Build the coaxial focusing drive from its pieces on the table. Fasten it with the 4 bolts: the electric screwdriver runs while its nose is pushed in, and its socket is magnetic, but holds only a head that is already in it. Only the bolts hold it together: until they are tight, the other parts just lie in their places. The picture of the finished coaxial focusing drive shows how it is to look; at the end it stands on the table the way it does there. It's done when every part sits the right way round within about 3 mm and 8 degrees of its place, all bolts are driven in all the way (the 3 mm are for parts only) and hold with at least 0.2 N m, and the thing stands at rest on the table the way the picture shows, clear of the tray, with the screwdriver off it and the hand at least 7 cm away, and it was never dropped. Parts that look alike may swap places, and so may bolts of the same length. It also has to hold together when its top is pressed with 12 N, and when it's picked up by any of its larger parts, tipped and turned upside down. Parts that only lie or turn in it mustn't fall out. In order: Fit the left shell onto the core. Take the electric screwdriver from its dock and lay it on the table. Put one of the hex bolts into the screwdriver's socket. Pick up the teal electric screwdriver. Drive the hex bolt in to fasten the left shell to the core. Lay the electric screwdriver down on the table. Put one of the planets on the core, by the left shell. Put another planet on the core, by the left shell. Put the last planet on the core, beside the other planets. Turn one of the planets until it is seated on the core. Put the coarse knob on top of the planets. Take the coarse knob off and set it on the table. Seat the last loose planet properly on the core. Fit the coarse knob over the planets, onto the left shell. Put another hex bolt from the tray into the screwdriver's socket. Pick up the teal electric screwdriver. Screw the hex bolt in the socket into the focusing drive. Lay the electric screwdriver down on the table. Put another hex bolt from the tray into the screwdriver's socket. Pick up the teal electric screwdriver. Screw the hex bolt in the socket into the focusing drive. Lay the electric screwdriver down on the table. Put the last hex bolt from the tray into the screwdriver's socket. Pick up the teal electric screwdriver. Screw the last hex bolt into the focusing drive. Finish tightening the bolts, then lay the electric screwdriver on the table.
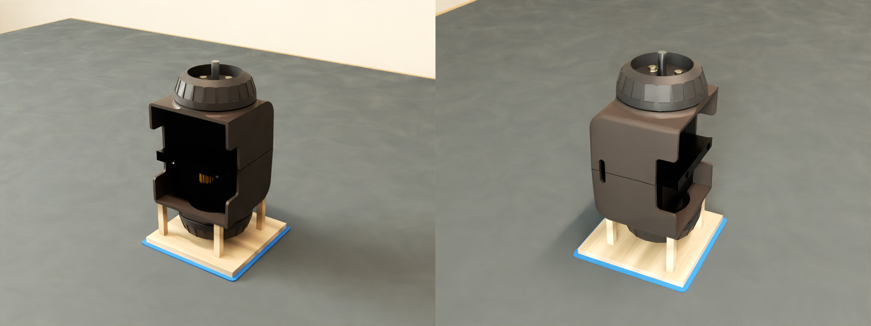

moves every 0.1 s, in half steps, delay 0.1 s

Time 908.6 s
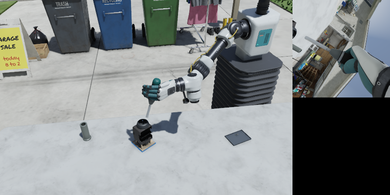C535 R495662490408503538462502408000t517550619i522557624m504555623r488552620l472568609e570683565

hold
hold
hold
Rl501499500
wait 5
R507498505499500496500
R517506501499498490500
R534516496499494484500
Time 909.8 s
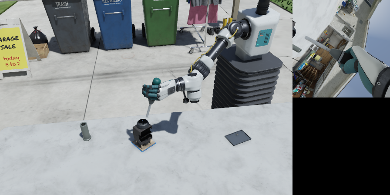C535 R495662490408503538462503408000t516550619i522557624m504555622r488552620l473568609e570683565

R553530489498490474500
R567542487497488467500
R576550485497488462500
R579552482499488460500
R579554479497486459500i498482492
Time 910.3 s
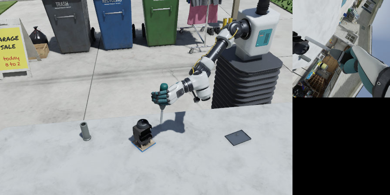C535 R507672487408522531470509405000t516550619i522557624m504554622r488552620l473568609e572686566

R579554479497486459500l501500500
R579554482497486459500
R579554482497486459500
R577554483497486459500
R576554482499486457500
